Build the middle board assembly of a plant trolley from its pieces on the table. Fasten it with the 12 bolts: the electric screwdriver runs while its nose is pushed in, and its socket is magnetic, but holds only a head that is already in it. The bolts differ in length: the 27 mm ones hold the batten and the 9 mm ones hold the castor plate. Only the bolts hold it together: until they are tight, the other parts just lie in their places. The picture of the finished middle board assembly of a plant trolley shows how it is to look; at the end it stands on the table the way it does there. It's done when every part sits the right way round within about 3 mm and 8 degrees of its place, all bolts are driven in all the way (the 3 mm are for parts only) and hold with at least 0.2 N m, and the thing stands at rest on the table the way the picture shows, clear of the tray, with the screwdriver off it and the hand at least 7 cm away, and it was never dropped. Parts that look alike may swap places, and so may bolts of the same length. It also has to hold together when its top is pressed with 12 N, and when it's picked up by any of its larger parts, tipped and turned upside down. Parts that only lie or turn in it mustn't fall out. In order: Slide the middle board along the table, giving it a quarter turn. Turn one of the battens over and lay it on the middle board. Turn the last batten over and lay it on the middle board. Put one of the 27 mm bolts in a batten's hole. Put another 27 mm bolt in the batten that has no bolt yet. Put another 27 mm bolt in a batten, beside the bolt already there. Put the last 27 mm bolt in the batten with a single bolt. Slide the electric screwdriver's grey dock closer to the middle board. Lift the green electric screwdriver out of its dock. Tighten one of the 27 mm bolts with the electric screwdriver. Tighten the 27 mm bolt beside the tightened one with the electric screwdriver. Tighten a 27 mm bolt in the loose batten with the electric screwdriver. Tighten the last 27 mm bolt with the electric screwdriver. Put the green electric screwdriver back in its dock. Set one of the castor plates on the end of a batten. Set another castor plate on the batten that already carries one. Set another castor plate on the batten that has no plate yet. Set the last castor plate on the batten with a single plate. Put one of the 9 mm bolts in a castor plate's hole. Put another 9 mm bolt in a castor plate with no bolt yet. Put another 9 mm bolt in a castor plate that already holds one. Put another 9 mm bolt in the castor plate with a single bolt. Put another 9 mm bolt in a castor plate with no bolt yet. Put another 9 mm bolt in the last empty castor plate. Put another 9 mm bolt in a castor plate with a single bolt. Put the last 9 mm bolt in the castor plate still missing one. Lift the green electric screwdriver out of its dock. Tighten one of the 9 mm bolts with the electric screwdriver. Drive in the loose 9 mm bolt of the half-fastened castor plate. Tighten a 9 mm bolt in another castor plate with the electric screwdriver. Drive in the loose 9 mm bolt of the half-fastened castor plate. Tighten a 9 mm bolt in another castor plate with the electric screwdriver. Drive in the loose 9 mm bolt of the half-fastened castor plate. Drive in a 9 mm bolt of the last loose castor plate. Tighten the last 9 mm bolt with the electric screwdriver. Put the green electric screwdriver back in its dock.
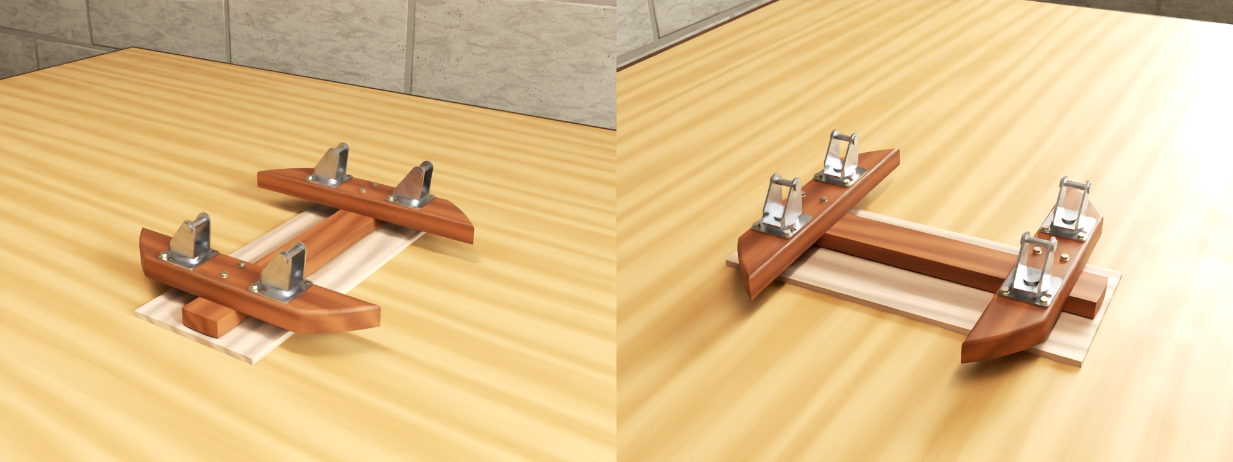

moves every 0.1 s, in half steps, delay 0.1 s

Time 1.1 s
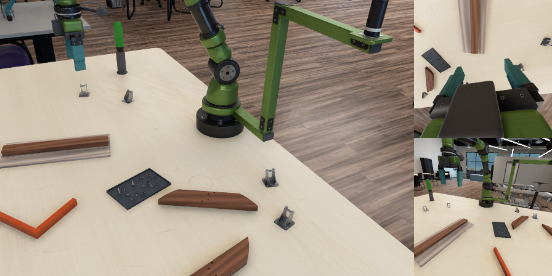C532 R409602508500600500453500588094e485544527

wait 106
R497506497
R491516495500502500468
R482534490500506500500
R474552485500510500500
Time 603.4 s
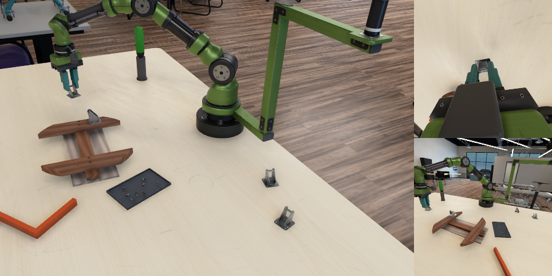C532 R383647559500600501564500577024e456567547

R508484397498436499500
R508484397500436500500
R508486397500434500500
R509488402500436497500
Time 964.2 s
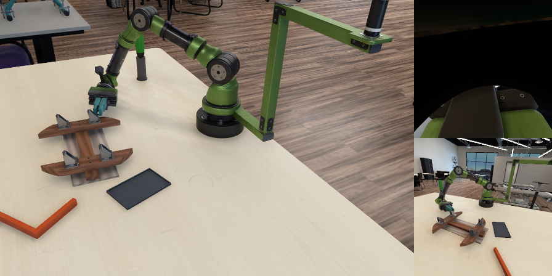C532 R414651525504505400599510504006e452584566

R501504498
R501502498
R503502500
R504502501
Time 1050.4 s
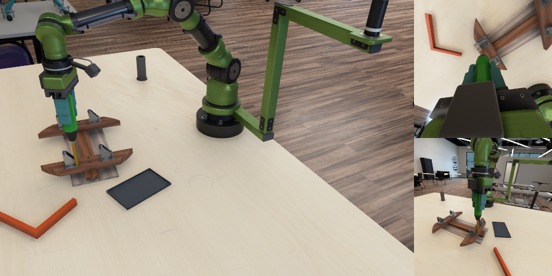C532 R415621459500600499504501600034e482556497

R498508499
hold
hold
hold
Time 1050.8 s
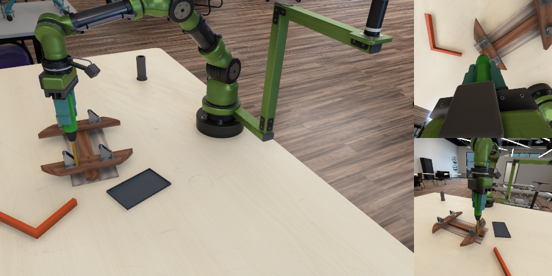C532 R415621459501600500504500600034e482556497

R499508502
hold
hold
hold
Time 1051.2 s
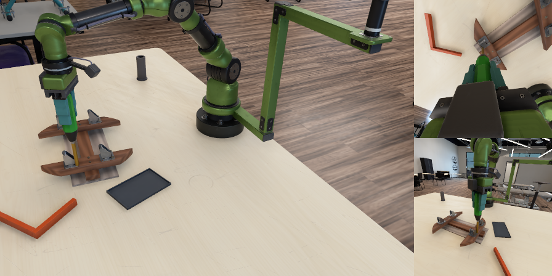C532 R415621459501600499503501600034e482556497

R500508500
hold
hold
hold
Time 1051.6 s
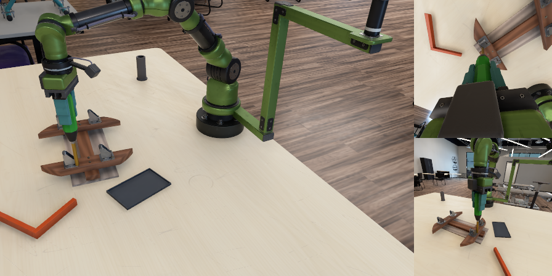C532 R415621459500600499503501600034e482556497

hold
hold
hold
hold
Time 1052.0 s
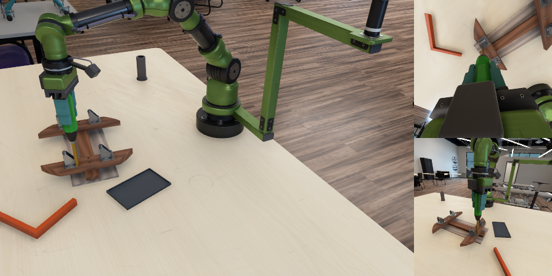C532 R415621459500600499503501600034e482556497

hold
hold
hold
hold
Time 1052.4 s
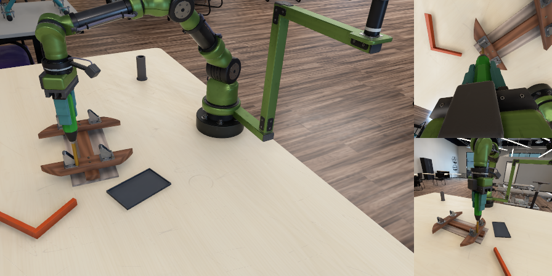C532 R415621459500600499504501600034e482556497

hold
hold
hold
hold
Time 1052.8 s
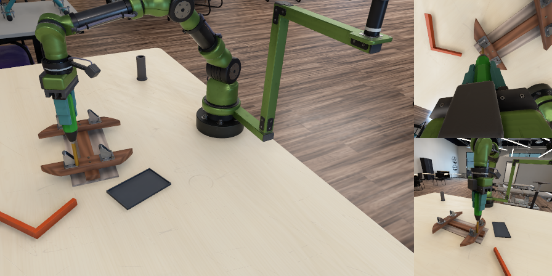C532 R415621459500600499504501600034e482556497

hold
hold
hold
hold
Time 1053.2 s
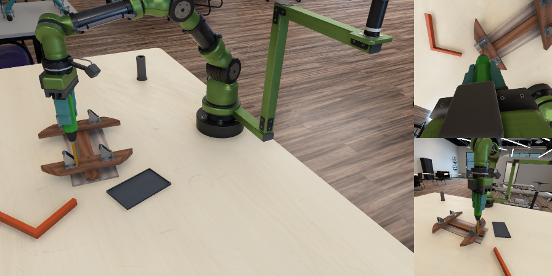C532 R415621459500600499504501600034e482556497

hold
hold
hold
hold
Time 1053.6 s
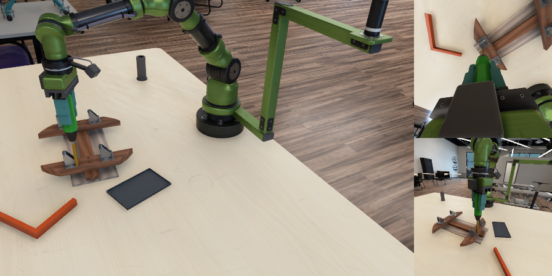C532 R415621459500600499504501600034e482556497

hold
hold
hold
hold
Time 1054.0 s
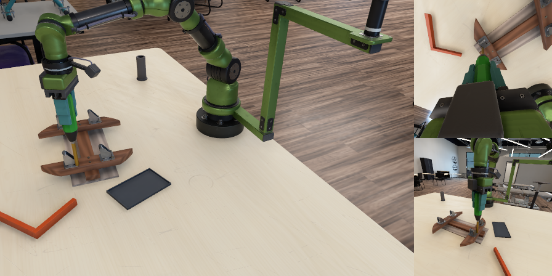C532 R415621459500600499504501600034e482556497

hold
hold
hold
hold
